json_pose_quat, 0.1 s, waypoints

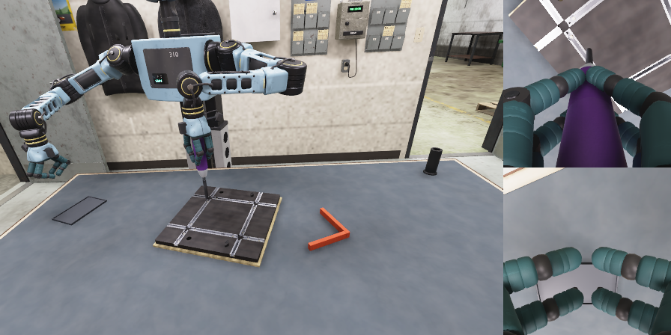R 445 -351 106, 0 0 -100, -100 8 0, 6, tips 19 -11 109, 19 11 109, -19 11 109, -19 -11 109. L 389 224 207, -1 -1 -100, 59 81 -1, 0, tips 21 7 128, 19 -9 129, -19 -10 129, -19 14 131. Base. Camera 1051 589 548, -85 -26 -46, -27 96 -5
{"right": {"position": [0.445, -0.351, 0.106], "rotation": [0.000, 0.677, -0.736, -0.001], "gripper": 0.006, "thumb": [0.019, -0.011, 0.109], "index": [0.019, 0.011, 0.109], "middle": [-0.019, 0.011, 0.109], "ring": [-0.019, -0.011, 0.109]}, "left": {"position": [0.389, 0.224, 0.207], "rotation": [0.004, -0.312, -0.950, 0.005], "gripper": 0.000, "thumb": [0.021, 0.007, 0.128], "index": [0.019, -0.009, 0.129], "middle": [-0.019, -0.010, 0.129], "ring": [-0.019, 0.014, 0.131]}, "base": [0.000, 0.000, 0.000]}

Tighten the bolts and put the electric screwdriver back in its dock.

{"right": {"position": [0.444, -0.351, 0.106]}, "left": {"position": [0.469, 0.214, 0.210], "rotation": [0.000, -0.485, -0.874, 0.006], "thumb": [0.019, -0.002, 0.124], "index": [0.019, 0.008, 0.120], "middle": [-0.019, 0.009, 0.120], "ring": [-0.019, -0.009, 0.119]}}
